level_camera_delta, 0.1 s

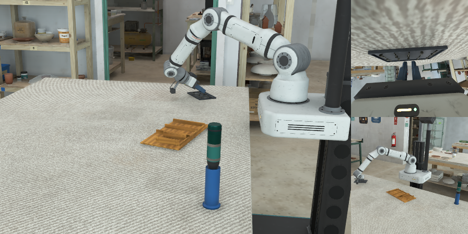R 146 545 2228, 73 57 37, -45 0 89, 11. Base. Camera 1335, 0 30 95, 100 -1 0

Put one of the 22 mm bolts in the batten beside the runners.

R502503501 B500500500
